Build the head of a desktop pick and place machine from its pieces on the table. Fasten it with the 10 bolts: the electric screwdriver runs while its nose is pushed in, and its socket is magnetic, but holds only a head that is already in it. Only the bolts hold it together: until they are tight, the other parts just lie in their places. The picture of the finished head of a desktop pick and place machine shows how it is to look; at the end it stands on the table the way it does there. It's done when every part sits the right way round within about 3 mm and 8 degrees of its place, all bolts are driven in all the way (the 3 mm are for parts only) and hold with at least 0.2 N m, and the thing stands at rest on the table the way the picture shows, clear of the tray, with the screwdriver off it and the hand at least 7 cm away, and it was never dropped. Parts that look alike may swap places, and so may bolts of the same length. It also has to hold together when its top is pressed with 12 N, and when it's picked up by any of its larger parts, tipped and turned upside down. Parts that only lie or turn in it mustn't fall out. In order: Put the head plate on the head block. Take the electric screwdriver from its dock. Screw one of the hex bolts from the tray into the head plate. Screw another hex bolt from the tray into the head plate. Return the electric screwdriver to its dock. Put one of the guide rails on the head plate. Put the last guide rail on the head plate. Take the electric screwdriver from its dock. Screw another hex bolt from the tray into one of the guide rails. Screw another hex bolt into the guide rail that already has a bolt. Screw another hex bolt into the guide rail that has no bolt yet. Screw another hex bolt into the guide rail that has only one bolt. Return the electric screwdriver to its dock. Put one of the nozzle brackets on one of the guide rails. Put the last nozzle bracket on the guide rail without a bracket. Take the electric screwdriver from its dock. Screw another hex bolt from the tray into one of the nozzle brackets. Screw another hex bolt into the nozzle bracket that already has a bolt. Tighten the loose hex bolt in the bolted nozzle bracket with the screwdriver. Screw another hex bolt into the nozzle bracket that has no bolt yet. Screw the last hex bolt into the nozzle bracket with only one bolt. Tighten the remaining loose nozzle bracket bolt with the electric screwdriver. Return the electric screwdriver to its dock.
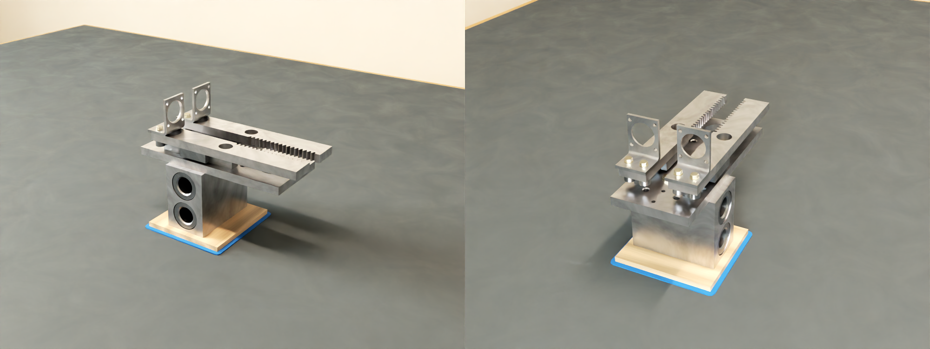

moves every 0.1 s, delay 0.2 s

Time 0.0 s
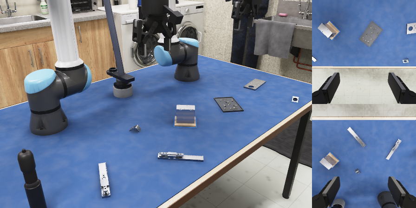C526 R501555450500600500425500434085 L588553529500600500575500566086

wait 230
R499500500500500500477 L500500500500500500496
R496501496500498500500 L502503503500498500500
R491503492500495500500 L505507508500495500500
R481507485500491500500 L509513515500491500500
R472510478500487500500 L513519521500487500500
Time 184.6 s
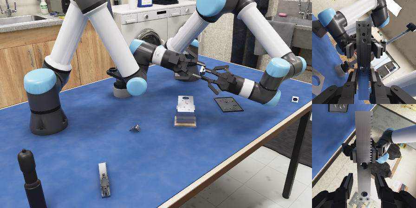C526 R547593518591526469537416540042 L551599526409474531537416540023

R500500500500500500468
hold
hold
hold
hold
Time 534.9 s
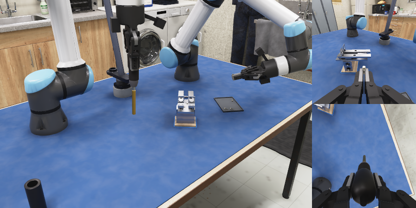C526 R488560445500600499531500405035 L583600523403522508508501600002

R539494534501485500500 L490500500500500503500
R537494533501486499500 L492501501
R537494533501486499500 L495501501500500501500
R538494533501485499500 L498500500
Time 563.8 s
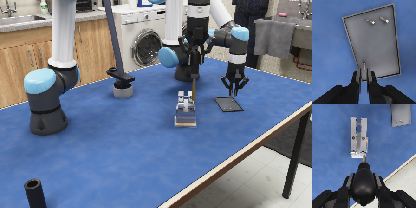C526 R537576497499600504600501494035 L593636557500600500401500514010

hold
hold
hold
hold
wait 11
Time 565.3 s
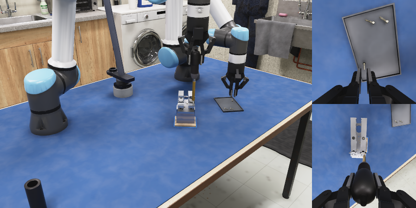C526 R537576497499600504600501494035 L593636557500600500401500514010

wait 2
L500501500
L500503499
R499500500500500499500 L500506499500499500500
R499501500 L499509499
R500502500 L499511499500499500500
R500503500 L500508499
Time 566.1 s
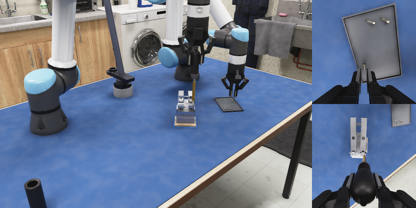C526 R537576497500600504600500494035 L593638556500600500401500513010

R500504500 L500504500
R500504500
R500503500
R500502500 L500500500
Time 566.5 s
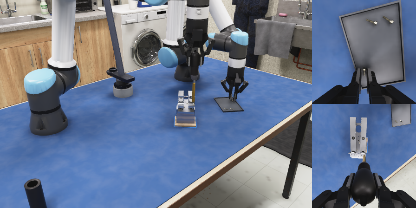C526 R537578497500600504600500494035 L593641556500600500401500513010

hold
R500500500
hold
hold
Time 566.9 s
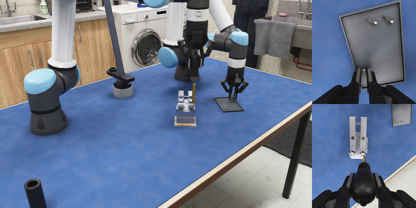C526 R537579497500600504600500494035 L593641556500600500401500513010

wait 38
L500500500500500500497
hold
L500500500500500500497
L500501500500500500503
hold
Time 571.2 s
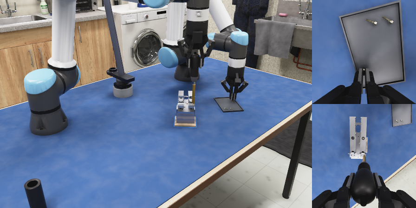C526 R537579497500600504600500494035 L593640556500600500401500513000

hold
L500500500
hold
hold
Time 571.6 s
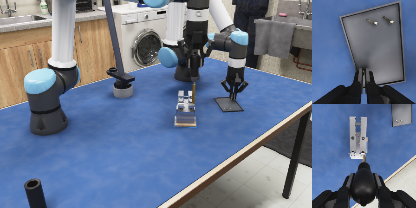C526 R537579497500600504600500494035 L593640556500600500401500513004

hold
hold
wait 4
L500500500500500500506
hold
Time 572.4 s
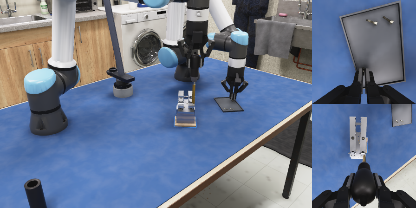C526 R537579497500600504600500494035 L593640556500600500401500513004

hold
hold
hold
L500498500
L500495500
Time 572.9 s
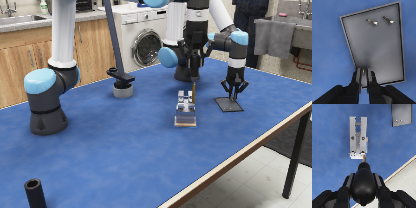C526 R537579497500600504600500494035 L593640556500600500401500513010

L499490501
L498487503
L497486504
L497487504
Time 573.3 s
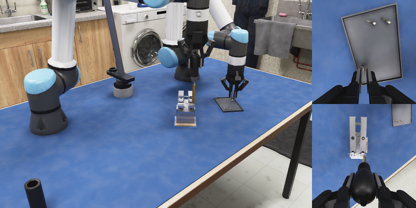C526 R537579497500600504600500494035 L593636556500600500401500513010

L498490503
L498494502
hold
hold
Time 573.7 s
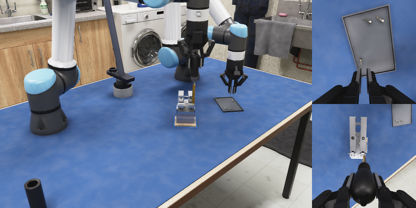C526 R537579497500600504600500494035 L592632558500600500401500513010

hold
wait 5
R501499500500500501500
R501500500
hold
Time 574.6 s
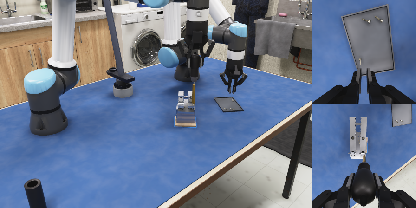C526 R537579497500600504600500494035 L592632558500600500401500513010

R500500500
R500501500
R500502500
hold
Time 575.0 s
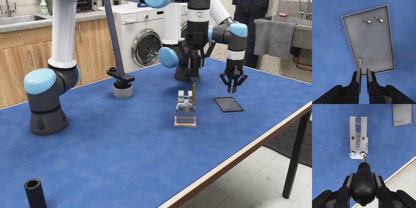C526 R537580497499600504600501494035 L592632558500600500401500513010

R500501500
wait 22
R500500500
R500499500
R500497500
hold
hold
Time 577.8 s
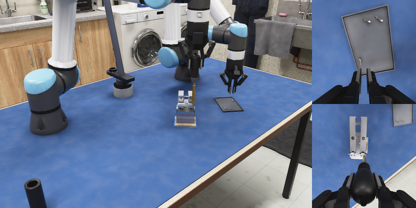C526 R537580497499600504600501494035 L592632558500600500401500513010

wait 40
R500500500
R500501500
R500502500
hold
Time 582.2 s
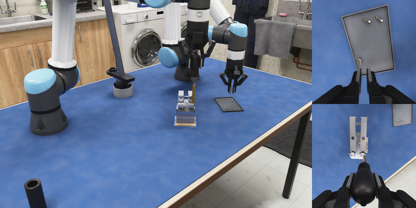C526 R537580497499600504600501494035 L592632558500600500401500513010

R500501500
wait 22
R500500500
R500499500
R500498500
R500497500
hold
hold
hold
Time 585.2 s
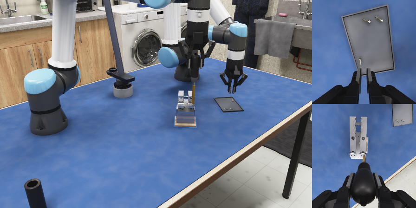C526 R537579497499600504600501494035 L592632558500600500401500513010

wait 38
R500499501499500500500
hold
R500500500
R500501500
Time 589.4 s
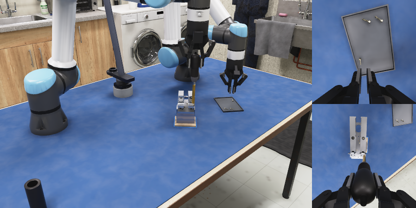C526 R537579498499600503600501494035 L592632558500600500401500513010

R500501500
R500501500
R500501500
R500502500
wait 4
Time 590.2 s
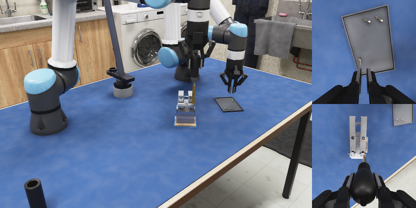C526 R537580498499600503600501494035 L592632558500600500401500513010

hold
hold
hold
hold
hold
hold
hold
hold
hold
hold
hold
hold
hold
hold
hold
hold
hold
R500500500
R500499500
R500498500
hold
R500498500
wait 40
R499499500501500499500
hold
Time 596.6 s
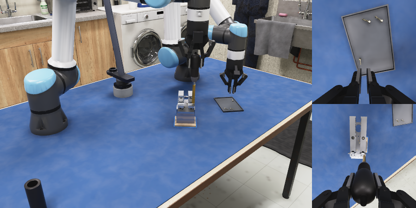C526 R537579498499600503600501494035 L592632558500600500401500513010

R499500500
hold
R500501500
R500502500
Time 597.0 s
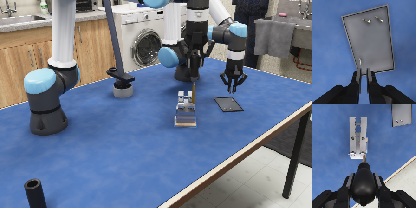C526 R537579498500600504600500494035 L592632558500600500401500513010

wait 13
R500502500
hold
hold
hold
hold
hold
hold
hold
hold
hold
R500501500
R500499500
R500499500
R500498500
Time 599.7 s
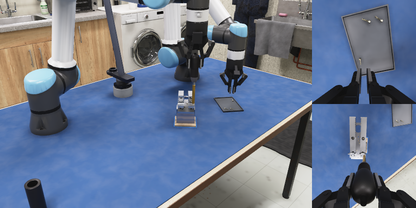C526 R537580498500600504600500494035 L592632558500600500401500513010

hold
R500498500
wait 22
R499499500
hold
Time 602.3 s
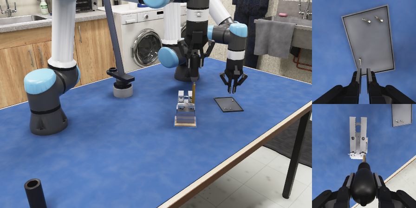C526 R537579498500600504600500494035 L592632558500600500401500513010

R498499501499500499500
R498500501
hold
R501501500
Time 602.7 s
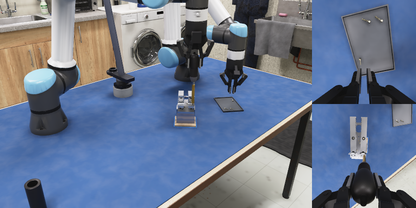C526 R536579498501600503600499494035 L592632558500600500401500513010

R501501500
R500501500
R500501500
hold
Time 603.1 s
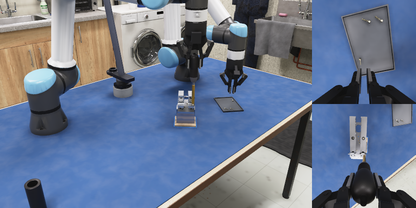C526 R536580498501600503600499494035 L592632558500600500401500513010

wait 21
R500499500
hold
R500497500
hold
hold
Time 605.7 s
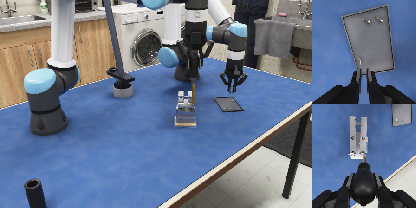C526 R536580498501600503600499494035 L592632558500600500401500513010

hold
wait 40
R499499500500500499500
R499500500
hold
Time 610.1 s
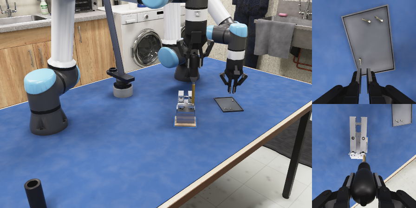C526 R536579498502600503600499494035 L592632558500600500401500513010

R500501500
R500501500
R500501500
R500502500
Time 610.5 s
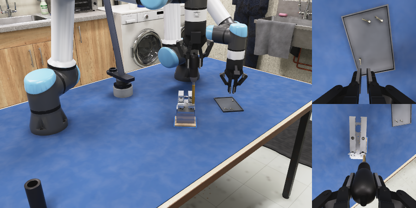C526 R536580498502600503600498494035 L592632558500600500401500513010

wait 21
R500501500
R500500500
R500499500
R500498500
hold
R500498500
hold
hold
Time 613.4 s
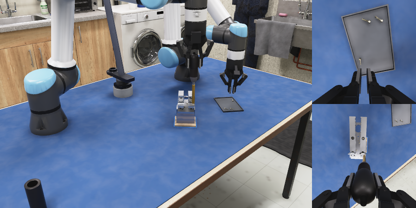C526 R536579498502600503600498494035 L592632558500600500401500513010

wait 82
R501499500500500501500
hold
R502499499501500501500
R502499499501500501500
R502500499500500502500
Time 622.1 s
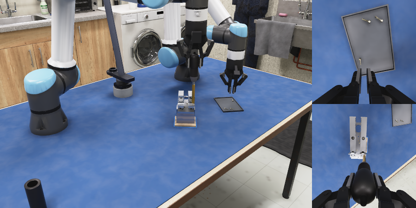C526 R537579498501600503600499494035 L592632558500600500401500513010

hold
hold
hold
R500499500
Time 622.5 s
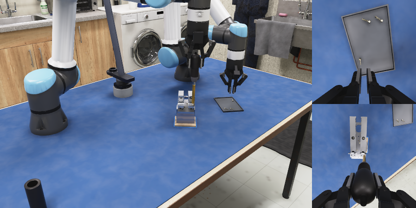C526 R537579497499600503600501494035 L592632558500600500401500513010

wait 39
R500499499501500500500
R500500499
hold
R500501500
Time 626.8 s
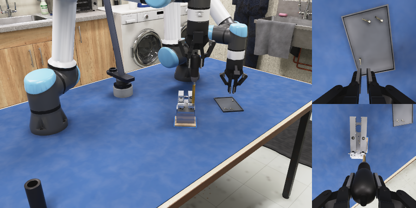C526 R537579497499600504600501494035 L592632558500600500401500513010

R500501500
R500501500
R500501500
hold
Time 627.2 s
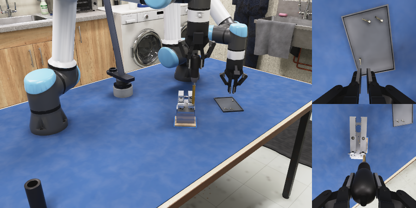C526 R537580497499600504600501494035 L592632558500600500401500513010

hold
hold
hold
hold
